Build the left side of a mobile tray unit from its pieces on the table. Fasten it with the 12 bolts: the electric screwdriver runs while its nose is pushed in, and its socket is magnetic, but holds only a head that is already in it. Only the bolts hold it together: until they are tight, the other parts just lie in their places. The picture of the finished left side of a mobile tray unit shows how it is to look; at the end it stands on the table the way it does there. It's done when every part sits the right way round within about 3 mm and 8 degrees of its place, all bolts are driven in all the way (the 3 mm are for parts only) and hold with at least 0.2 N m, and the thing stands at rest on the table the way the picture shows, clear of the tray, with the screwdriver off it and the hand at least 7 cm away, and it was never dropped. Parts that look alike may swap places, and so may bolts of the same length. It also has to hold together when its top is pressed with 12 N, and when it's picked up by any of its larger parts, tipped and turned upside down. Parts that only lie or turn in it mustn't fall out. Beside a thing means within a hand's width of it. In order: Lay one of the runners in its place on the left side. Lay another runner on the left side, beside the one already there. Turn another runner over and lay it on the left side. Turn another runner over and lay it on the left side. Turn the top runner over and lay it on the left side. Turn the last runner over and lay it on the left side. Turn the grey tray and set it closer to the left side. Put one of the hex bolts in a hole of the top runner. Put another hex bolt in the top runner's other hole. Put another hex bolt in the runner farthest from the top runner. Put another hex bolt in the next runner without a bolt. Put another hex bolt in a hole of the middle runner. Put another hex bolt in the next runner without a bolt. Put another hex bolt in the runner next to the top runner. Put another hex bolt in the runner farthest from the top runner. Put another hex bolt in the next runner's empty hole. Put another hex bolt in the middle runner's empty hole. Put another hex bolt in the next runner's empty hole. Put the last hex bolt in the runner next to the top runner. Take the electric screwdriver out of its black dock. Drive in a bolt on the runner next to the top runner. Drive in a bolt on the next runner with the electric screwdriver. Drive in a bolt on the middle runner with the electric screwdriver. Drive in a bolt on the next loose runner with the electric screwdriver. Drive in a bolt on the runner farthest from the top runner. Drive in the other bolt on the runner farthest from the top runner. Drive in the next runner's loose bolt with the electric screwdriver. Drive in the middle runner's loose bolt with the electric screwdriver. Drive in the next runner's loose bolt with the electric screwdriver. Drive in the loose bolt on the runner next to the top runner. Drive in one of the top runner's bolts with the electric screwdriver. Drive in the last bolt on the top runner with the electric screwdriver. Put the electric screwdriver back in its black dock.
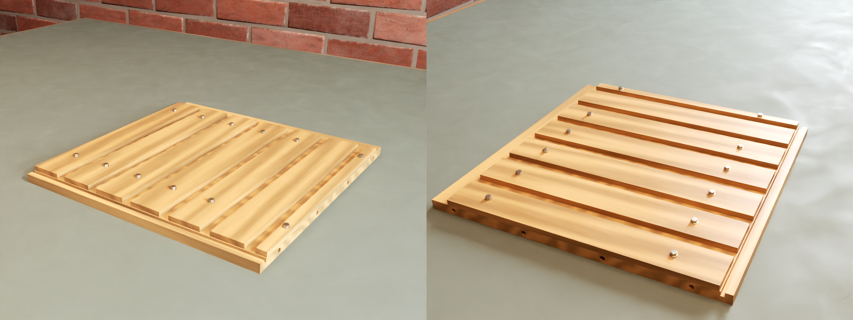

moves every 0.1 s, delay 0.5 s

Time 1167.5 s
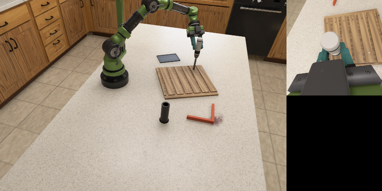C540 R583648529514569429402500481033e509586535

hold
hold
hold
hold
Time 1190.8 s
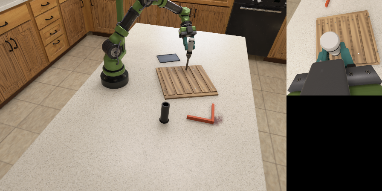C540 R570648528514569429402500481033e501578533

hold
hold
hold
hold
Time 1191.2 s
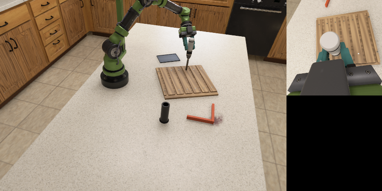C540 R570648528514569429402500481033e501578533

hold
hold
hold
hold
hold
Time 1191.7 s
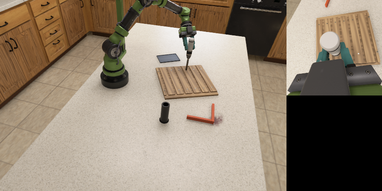C540 R570648528514569429402500481033e501578533

hold
R500503500
R500500500501498500500
R500497500501497500500
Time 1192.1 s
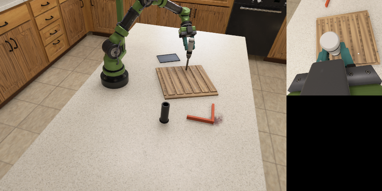C540 R570648528514569429402500481033e501578533

R500496499501497500500
R500496500
R500494500
R500493501
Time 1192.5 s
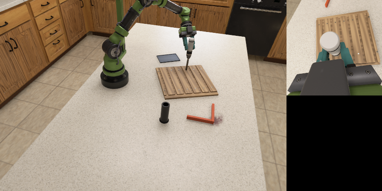C540 R570648528514569429402500480033e500577533

R499494500500499500500
R497494500499497500500
R492493500499494500500
R487493500499490500500
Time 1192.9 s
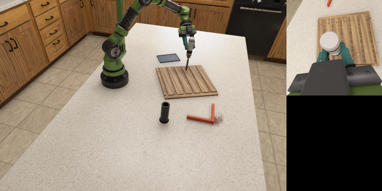C540 R570646528516570430403500478033e499576532

R482494499500485500500
R480497499500484500500
R481500499499485500500
R484503500499488500500
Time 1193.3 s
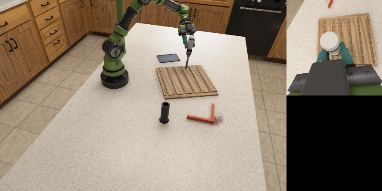C540 R569644527519569430404500473033e496574530

R490503500500493500500
R496502500500497500500
R499501500
hold
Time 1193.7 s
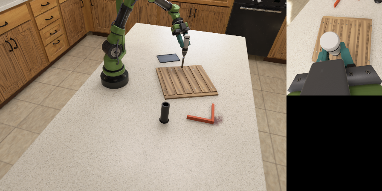C540 R561643527534569436412500453033e485566524

hold
hold
hold
hold
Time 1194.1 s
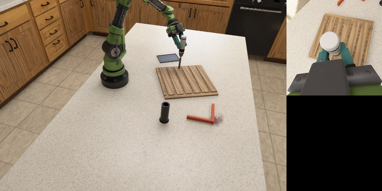C540 R558644527539569439415500447033e482564523

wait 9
R500499500500499500500
hold
hold
hold
hold
hold
hold
hold
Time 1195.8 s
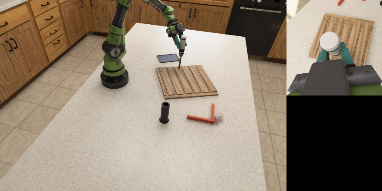C540 R558644527539569439416500446033e482564523

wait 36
R499501499
R498503498
R499504498
R500503500
hold
R500501500
R500502500
R500502500
R500502501
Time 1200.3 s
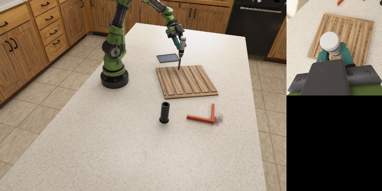C540 R558645526539569439416500446033e482564523

R500503501
R500504500
R500505500
R500505500
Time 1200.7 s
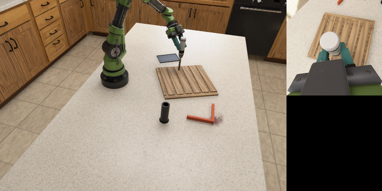C540 R558646526540569439416501446033e483565523

R499506500
hold
hold
R500505500
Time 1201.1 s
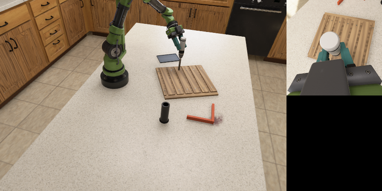C540 R558646527539568439416500446033e483565523

hold
hold
hold
hold
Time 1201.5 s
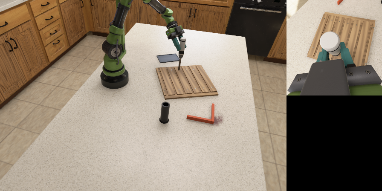C540 R558647527540568439416500446033e483565523

hold
hold
hold
hold
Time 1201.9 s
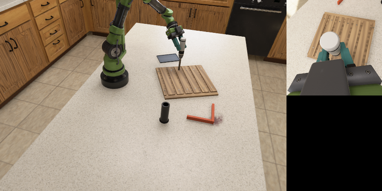C540 R558647527539568438416500446033e483565524

R500505499
hold
R499505500
hold
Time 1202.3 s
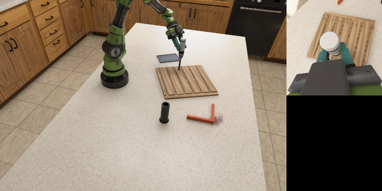C540 R558647527540568438416500446033e483565524

hold
R500505499
hold
hold
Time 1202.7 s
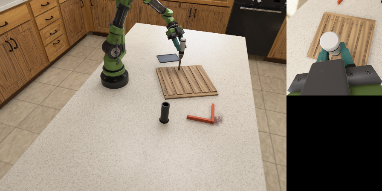C540 R558647527539568439416500446033e484565524

hold
R499505500
hold
hold
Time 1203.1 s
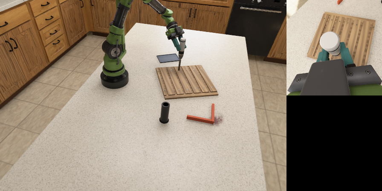C540 R558648527540568438416500446033e484565524

R500505499
hold
hold
hold
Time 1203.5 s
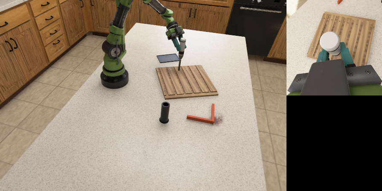C540 R558648527540568438416500446033e484565524

hold
hold
hold
hold
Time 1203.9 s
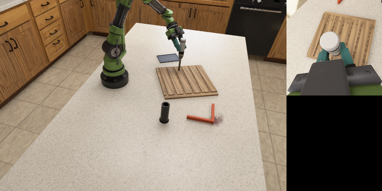C540 R558648527539568438416500446033e484565524

hold
hold
hold
hold
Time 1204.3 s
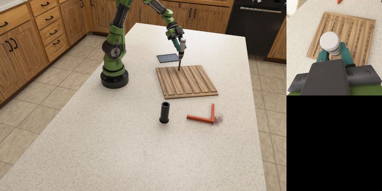C540 R558648527539568439416500446033e484565524

hold
hold
hold
hold
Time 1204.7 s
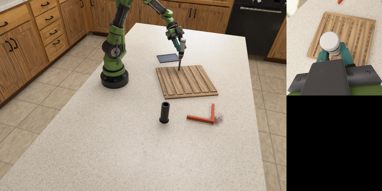C540 R558648527540568439416500446033e484565524

hold
hold
hold
hold
